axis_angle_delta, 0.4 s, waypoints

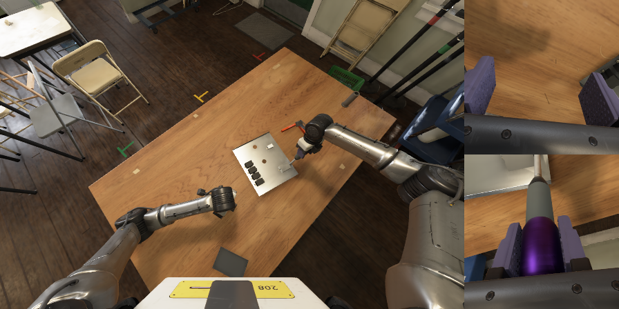R 487 -337 216, -20 -10 -98, 47 -88 -1, 36. L 263 29 173, 0 0 -100, 86 -51 1, 94. Base. Head 0 69. Camera 216 0 882, 36 0 -93, 0 -100 0

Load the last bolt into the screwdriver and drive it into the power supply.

right position: -0.1 0.1 -0.6; rotation: -0.82 0.29 0.50 0.6; gripper: 0.0
left position: 0.0 0.0 0.0
base: 0.0 0.0 0.0
